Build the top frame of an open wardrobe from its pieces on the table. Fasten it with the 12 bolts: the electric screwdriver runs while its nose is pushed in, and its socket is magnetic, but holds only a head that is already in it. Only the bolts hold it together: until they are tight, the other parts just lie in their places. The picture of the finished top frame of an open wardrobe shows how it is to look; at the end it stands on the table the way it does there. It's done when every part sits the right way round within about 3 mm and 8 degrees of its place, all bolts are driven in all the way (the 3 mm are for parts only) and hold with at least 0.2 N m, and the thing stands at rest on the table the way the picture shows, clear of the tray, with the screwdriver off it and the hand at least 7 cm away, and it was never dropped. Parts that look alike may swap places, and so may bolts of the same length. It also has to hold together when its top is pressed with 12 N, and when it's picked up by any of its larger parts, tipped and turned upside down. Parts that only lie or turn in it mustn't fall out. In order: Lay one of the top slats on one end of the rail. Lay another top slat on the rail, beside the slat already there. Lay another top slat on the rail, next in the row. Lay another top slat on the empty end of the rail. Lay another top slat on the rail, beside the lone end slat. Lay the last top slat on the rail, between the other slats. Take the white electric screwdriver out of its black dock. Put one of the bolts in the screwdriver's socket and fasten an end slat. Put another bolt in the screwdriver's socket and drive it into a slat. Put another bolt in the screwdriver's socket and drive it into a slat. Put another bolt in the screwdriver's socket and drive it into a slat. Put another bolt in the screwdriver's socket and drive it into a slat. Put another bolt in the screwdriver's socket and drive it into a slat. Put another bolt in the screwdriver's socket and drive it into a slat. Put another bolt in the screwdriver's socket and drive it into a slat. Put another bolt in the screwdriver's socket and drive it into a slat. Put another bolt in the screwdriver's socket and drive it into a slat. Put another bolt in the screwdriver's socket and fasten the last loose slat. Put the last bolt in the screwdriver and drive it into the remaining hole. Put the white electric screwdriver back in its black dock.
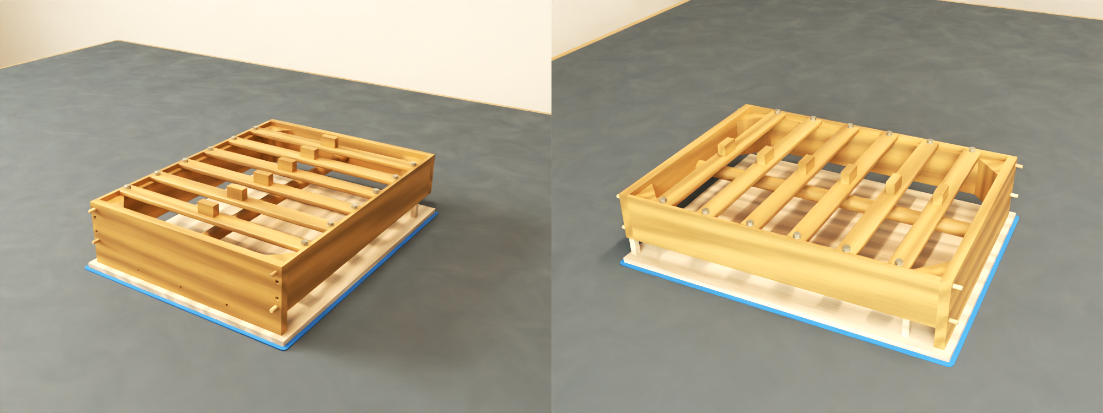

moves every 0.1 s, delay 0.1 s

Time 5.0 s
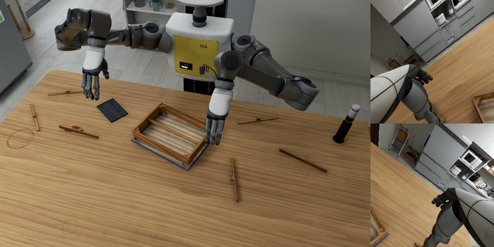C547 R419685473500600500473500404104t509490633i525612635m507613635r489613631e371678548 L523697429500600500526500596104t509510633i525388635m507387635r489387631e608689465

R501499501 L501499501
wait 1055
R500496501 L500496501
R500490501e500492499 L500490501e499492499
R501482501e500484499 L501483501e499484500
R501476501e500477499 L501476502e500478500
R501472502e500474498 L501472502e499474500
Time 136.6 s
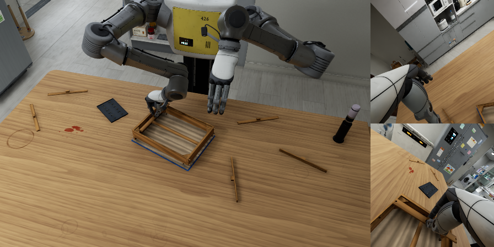C547 R465740490494600505419492558000t517541634i518558636m507548568r489547560e419649497 L524661429500600500526500596104t509510633i525388635m507387635r489387631e609651465

Rt501528488
Rt501528487
Rt502528487
Rt501528488
Rt501528488
Rt501528488
Rt501528488
Rt501528487
Rt501528487
Rt501528487
Rt501528488
Rt501528488i506468483
Rt501528488
Rt501528488
Rt501529488
Rt501529488
Rt502529487
Rt501529487
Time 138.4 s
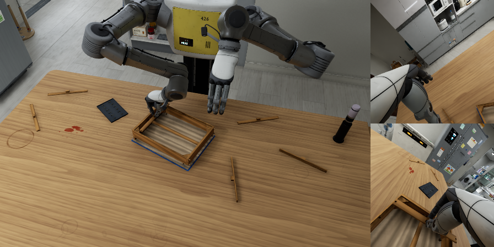C547 R465739490494600505419492558000t517541634i518558636m507548568r489547560e419649497 L524661429500600500526500596104t509510633i525388635m507387635r489387631e609651465

Rt501529487
Rt501529487
Rt501529487
Rt501529487
Rt501529487
Rt501529487
R499501501t501529487
R498504501503501499500t501529487
R497506500504501499500t501529487
R497506500503500499500t501529487
R498504500t501529487
R499502500t501529487
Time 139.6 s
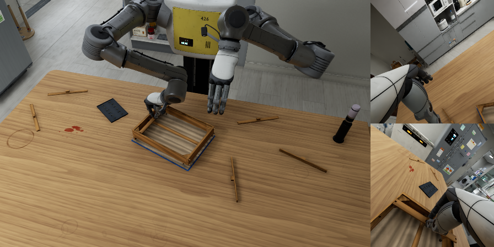C547 R464742490495599509419491558000t517541634i518558636m507548568r489547560e419651497 L524661429500600500526500596104t509510633i525388635m507387635r489387631e609651465

R499501500499500501500t501529487
R499501501498500501500t501529487
R500502501497500501500t501529487
R500502501498500501500t501529487
R500502502498500501500t501529487e504499498
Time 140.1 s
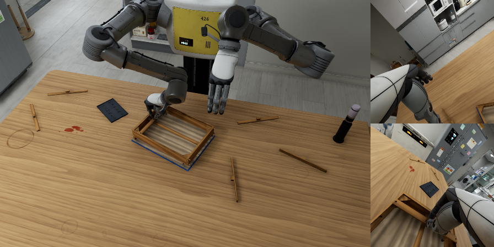C547 R464743489494600506419491558000t517541634i518558636m507548568r489547560e419652496 L524661429500600500526500596104t509510633i525388635m507387635r489387631e609651465

Rt501529487
Rt501529487
Rt501529487
R499500501t501529487
Rt501529487
Rt501528487
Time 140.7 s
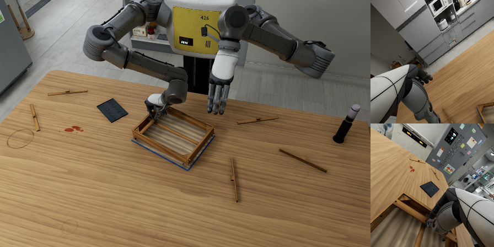C547 R464744489493600505419491558000t517541634i518558636m507548568r489547560e420652496 L524661429500600500526500596104t509510633i525388635m507387635r489387631e609651465

Rt501528487
Rt501528487
Rt501528488
Rt501528488
Rt501528488
Rt501529488
Rt501529488
Rt501529488
Rt501529487
Rt501529487
Rt501529487
Rt501528487
Rt501528487
Rt501528488
Rt501528488
Rt501528488
Rt501529488
Rt501529488
Rt501529487
Rt501529487
Rt501529487
Rt501529487
Rt501528487
Rt501528487
Rt501528488
Rt501528488
Rt501528488
Rt501529488
Rt501529488
Rt501529487
Rt501529487
Rt501529487
Rt501529487
Rt501528487
Rt501528487
Rt501528488
Rt501528488
R499499502t501528488
R499498502500501500500t501529488
Rt501529488
Rt501529487
R499500501t501529487
R499501501t501529487
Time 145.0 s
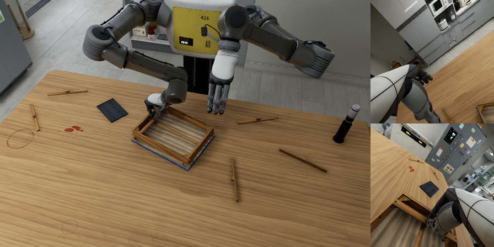C547 R464744490493600505420491559000t517540634i518558636m507548568r489547560e420651496 L524661429500600500526500596104t509510633i525388635m507387635r489387631e609651465

R500502501t501529487
R500502501t500522492i504476489
Rt500507498i501491497
Rt500499500i499500500
Ri500501500
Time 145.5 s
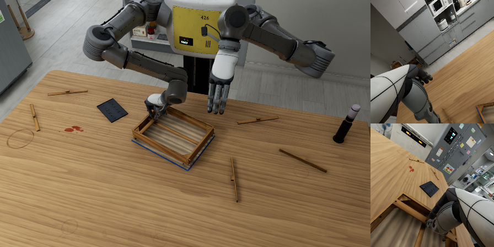C547 R463744490493600505420491559000t517540634i518559636m507548568r489547560e420652496 L524661429500600500526500596104t509510633i525388635m507387635r489387631e609651465

Rt500499500
hold
Rt500499500i500500499
Rt500498499i500501499
Ri500502499
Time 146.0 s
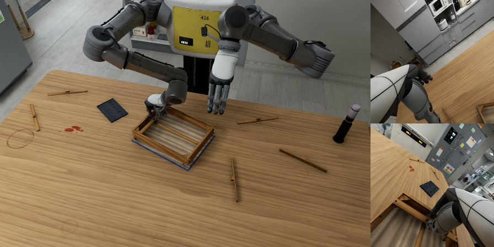C547 R464744490493600505420491559000t516538634i518560636m507548568r489547560e420652496 L524661429500600500526500596104t509510633i525388635m507387635r489387631e609651465

hold
Rt499497500i499505500m500500502r500499502
Rt499494501i499508501m500499505r500498505
Rm500499504r500497507
Rt500497500i499504500m500497505r500498507
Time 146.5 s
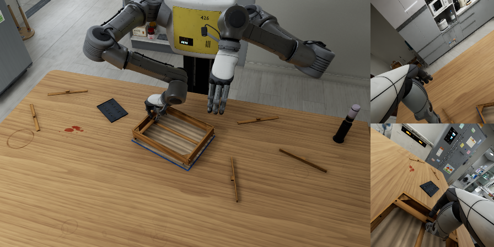C547 R464745490493600505420491559009t516533634i517567636m507548572r489545564e420652496 L524661429500600500526500596104t509510633i525388635m507387635r489387631e609651465

Rm500498505r500499505
Rr500500503
Rt500501500m500500503r500500502
Rm500501502
hold
Rm500501501
Rm500501502
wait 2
